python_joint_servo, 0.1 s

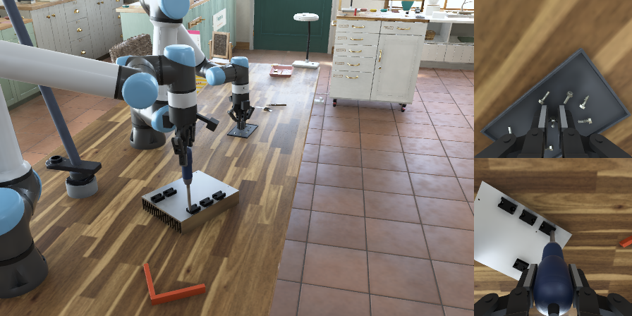R joints 24 -2 108 105 90 24, 423 -108 241, 0 -1 -100, 0 -100 1, 34. L joints -52 8 135 143 88 -101, 418 641 29, 4 -3 -100, 76 65 1, 11. Camera 802 -1122 781, -20 87 -46, 97 22 0
right.servo_j([0.427, -0.035, 1.880, 1.834, 1.569, 0.426])
right.gripper.move(0.034)
left.servo_j([-0.900, 0.145, 2.358, 2.493, 1.527, -1.760])
left.gripper.move(0.011)

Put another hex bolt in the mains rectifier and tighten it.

right.servo_j([0.430, -0.027, 1.883, 1.840, 1.574, 0.429])
right.gripper.move(0.024)
left.servo_j([-0.900, 0.148, 2.358, 2.497, 1.527, -1.760])
left.gripper.move(0.007)
